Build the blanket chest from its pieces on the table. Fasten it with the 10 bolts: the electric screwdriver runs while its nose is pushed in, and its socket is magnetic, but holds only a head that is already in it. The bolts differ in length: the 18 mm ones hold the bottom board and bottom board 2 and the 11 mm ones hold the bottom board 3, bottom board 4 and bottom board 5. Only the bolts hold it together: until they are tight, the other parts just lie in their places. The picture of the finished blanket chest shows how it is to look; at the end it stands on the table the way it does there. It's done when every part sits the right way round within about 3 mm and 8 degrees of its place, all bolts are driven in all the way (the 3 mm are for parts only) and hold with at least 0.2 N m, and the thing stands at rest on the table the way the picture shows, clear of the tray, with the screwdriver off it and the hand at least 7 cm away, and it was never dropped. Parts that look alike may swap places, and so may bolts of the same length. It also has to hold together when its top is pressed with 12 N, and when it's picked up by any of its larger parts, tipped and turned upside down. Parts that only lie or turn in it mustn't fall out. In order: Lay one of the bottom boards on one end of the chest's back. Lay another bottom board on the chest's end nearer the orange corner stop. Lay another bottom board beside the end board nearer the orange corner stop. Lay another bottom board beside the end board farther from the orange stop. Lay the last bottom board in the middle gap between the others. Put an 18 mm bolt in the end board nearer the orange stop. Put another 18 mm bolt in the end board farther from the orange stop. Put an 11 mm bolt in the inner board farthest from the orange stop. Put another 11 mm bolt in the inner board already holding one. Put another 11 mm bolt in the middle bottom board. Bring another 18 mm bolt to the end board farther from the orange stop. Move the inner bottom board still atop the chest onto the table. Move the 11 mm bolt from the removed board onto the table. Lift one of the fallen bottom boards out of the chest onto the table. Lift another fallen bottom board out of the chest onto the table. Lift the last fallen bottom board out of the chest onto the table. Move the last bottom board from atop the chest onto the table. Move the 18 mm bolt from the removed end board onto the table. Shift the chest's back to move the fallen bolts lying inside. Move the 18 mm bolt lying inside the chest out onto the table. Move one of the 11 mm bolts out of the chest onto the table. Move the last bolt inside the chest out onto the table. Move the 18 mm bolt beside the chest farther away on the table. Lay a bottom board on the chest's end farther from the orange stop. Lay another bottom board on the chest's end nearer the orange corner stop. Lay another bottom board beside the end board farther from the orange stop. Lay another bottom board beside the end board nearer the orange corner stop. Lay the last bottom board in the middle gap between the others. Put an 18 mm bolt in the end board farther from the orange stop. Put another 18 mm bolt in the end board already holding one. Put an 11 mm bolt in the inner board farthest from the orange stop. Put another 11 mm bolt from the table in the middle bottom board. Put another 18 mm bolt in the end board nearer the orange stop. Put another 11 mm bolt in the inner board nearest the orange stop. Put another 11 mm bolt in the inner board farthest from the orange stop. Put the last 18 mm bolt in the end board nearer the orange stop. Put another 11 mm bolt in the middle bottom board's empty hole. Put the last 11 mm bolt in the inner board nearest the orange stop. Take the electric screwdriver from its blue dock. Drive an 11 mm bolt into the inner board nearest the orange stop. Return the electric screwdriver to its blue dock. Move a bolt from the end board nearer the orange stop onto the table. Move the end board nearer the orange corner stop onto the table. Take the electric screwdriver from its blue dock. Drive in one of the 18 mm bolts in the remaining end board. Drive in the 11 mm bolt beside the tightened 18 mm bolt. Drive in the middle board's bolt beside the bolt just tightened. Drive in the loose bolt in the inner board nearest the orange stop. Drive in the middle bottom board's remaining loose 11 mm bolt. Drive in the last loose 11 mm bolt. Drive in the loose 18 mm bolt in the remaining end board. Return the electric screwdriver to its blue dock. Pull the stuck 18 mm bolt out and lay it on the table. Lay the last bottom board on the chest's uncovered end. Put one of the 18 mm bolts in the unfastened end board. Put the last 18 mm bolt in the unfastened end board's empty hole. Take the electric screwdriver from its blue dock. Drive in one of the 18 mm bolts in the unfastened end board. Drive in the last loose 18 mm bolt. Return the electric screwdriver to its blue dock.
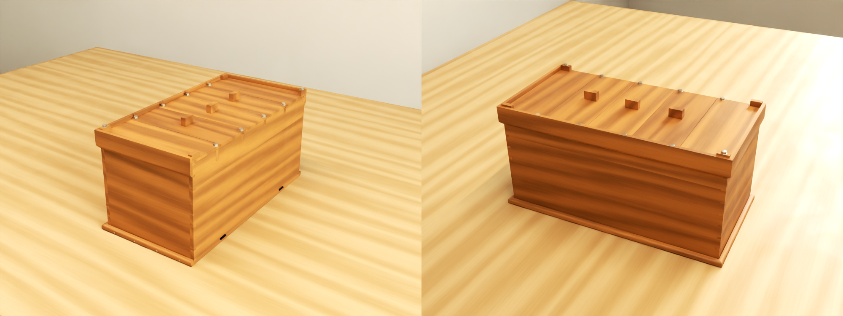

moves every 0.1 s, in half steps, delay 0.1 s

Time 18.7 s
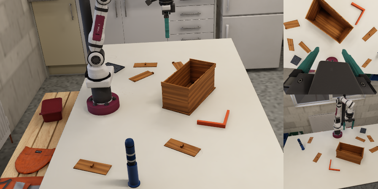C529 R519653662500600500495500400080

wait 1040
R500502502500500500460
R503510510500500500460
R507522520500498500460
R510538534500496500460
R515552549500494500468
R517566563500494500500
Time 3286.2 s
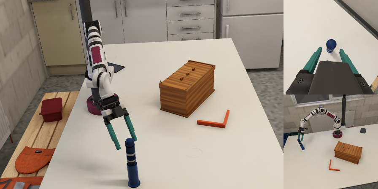C529 R472701512530587460421500439061

R504514494
R509522489
R511530487
R513536485
R515538483
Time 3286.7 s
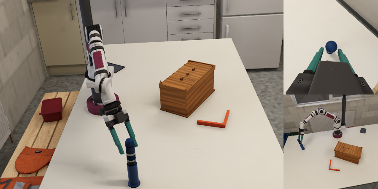C529 R474706510530587460421500439050

R515536483
R511530485
R508522492
R504512496
hold
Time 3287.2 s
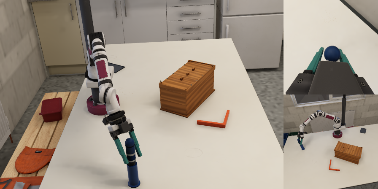C529 R477714506530587460421500439050

R500500498
R500500498500500500460
R500500500500500500460
R500500500500500500460
R500500500500500500465
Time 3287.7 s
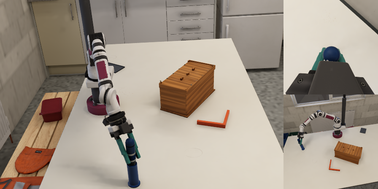C529 R477715506530587460421500439034

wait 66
R502494502
R500482502
R502462500
R500438498
R502418498
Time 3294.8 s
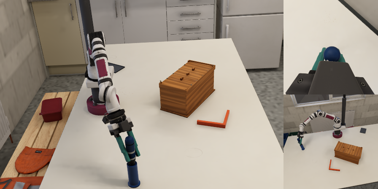C529 R477710506530587460421500439034

R500400498
R502396504500502500500
R503402514502504500500
R506420530508508500500
R513440549514514499500
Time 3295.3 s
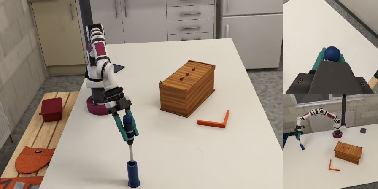C529 R477687507529587460420500440034

R518462573518520499500
R521478595522524501500
R522488607524526503500
R524490609524528505500
R524490607522530505500
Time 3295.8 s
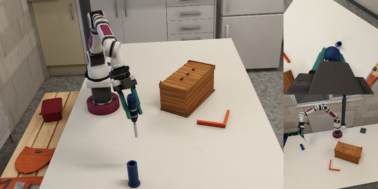C529 R482678527523592469410508456034

R524488605520530507500
R524486605519530509500
R522488607517532509500
R520490607513532509500
R520490605509532512500
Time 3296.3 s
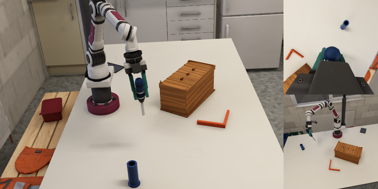C529 R488675554510597479402507484034

R518490605507534514500
R518490603505534512500
R520490605501532512500
R522492605499532512500
R524492609497532512500
